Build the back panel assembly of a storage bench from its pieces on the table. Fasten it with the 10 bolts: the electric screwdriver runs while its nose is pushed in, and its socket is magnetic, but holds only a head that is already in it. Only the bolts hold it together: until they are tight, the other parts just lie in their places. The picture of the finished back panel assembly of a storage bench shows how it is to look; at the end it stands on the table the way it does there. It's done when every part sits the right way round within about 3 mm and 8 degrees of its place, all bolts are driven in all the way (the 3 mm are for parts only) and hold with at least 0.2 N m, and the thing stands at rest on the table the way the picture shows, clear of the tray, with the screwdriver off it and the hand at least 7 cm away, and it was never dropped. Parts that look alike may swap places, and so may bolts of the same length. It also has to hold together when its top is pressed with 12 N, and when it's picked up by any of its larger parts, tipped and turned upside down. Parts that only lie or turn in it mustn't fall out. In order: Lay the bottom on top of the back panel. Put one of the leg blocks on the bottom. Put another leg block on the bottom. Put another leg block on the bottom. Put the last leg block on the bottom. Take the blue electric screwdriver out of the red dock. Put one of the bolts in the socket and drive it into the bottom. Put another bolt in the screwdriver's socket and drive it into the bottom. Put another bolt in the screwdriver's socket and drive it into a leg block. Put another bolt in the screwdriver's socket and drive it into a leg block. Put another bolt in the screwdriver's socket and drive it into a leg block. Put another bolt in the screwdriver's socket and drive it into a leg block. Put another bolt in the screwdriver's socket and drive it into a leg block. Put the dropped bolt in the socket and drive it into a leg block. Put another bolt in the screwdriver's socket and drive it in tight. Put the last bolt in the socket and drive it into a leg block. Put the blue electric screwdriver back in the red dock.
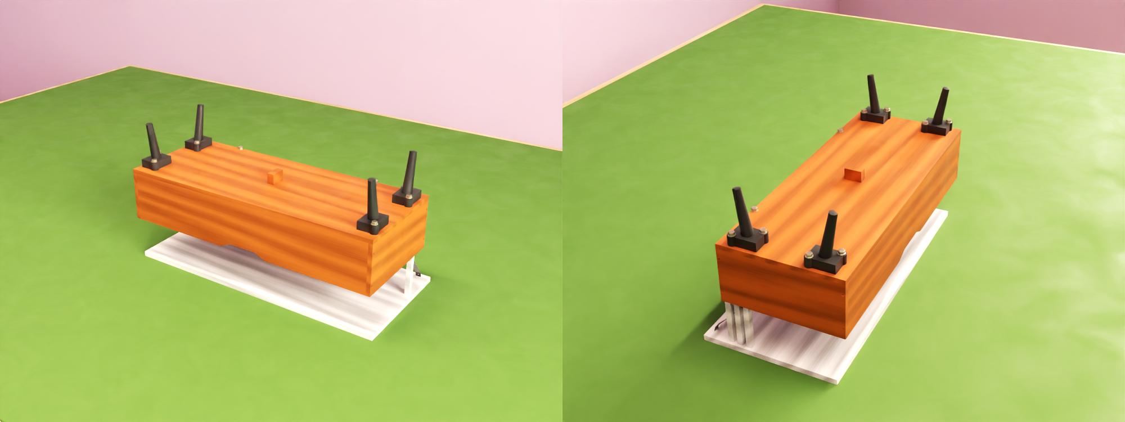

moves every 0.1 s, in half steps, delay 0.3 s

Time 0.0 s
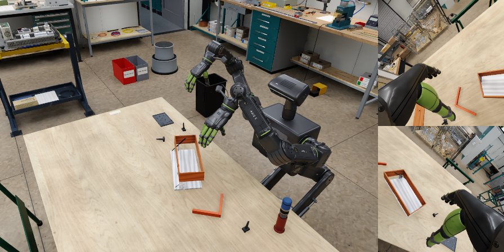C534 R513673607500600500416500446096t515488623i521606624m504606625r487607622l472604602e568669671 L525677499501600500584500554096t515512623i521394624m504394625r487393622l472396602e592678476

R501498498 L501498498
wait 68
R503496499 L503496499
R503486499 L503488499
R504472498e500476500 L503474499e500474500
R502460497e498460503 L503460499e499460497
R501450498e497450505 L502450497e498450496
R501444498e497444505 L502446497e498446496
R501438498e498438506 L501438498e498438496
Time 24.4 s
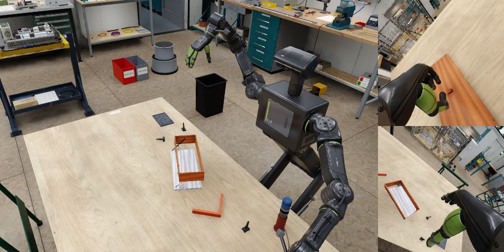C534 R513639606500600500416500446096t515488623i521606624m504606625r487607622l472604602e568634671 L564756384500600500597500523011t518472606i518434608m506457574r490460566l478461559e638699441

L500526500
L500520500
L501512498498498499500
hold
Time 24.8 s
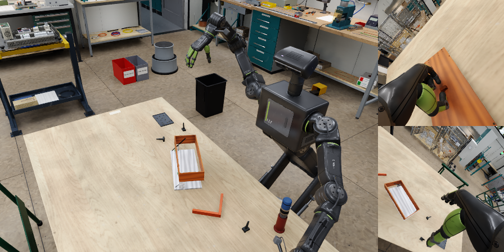C534 R513639606500600500416500446096t515488623i521606624m504606625r487607622l472604602e568634671 L564766383500600501597500526011t518472606i518434608m506457574r490460566l478461559e635703443

L502498501500500500500
Lt500497500i500503500
Lt500495500i501505500
hold
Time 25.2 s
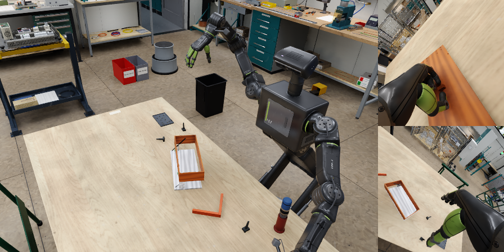C534 R513639606500600500416500446096t515488623i521606624m504606625r487607622l472604602e568634671 L564768383501600500596499526011t518472606i518435608m506457574r490460566l478461559e632704444

Li501505500
Lt500498500i500505500
Li500505500
Lt500498500i500505500
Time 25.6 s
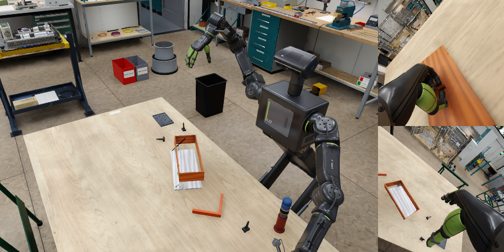C534 R513639606500600500416500446096t515488623i521606624m504606625r487607622l472604602e568634671 L564768383501600501596499526004t518468606i519439608m506457574r490460566l478461559e632704444

Lt500497500i501505500
Lt500497500i500500499
Lt500499500i500499500
Lt500494496i501508495m500500499r500500499l501500499
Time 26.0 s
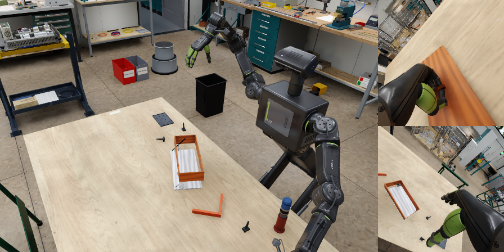C534 R513639606500600500416500446096t515488623i521606624m504606625r487607622l472604602e568634671 L564768383500600501596499526000t518465606i519444608m506457574r490460566l478461559e632704444

Lt502485491i504517490m500500497r500500497l501500497
Lt503478484i505523483
Lt503477484m500500497r500500497
Li505522483m500500497r500500497l501500498
Lm500500497l501499498
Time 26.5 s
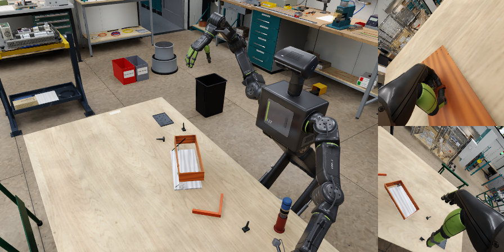C534 R513639606500600500416500446096t515488623i521606624m504606625r487607622l472604602e568634671 L564768383500600501596499526000t518464606i519446607m506457573r490460565l479461558e632704444

Lt503477483m500500497r500500497l500499498
Li505522482m500500497r500500497l500500498
Lm500500497l500500498
Lm500500497r500499497l500500498
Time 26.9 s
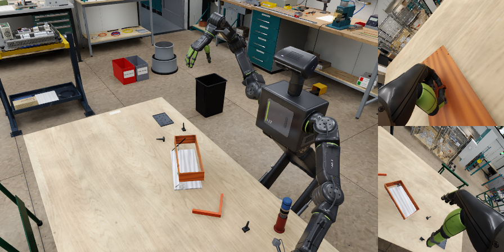C534 R513639606500600500416500446096t515488623i521606624m504606625r487607622l472604602e568634671 L564768383500600500596499526000t518463606i519446608m506457569r490460561l480461555e632704444

Lm500500497l500499498
Lm500499498
Lm500499498r500499499l500499499
Lm500499499
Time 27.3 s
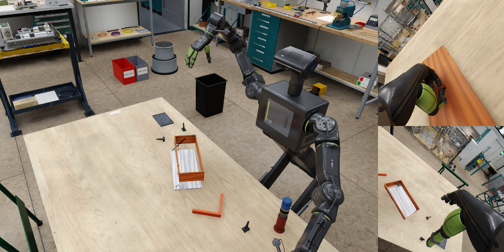C534 R513639606500600500416500446096t515488623i521606624m504606625r487607622l472604602e568634671 L564768383501600500596499526000t518463607i519446608m506457566r490460558l479460553e632704444

Lm500499499r500499499l500499499
Lr500499499
hold
Lr499499500
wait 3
L502488501
L501470503e521482490
L501450503t503476482i505523482
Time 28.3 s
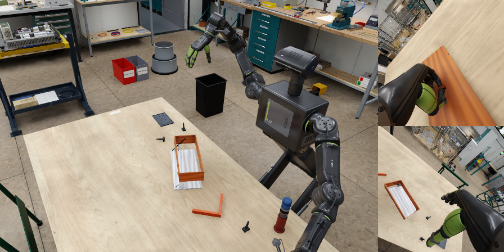C534 R513639606500600500416500446096t515488623i521606624m504606625r487607622l472604602e568634671 L564768383501600500596499526000t518463607i519446608m506455563r489457556l478458551e632704444

L504436505
L500428519500494500500
L492426542499486502500t504475481i505523481
L486430562501480503500
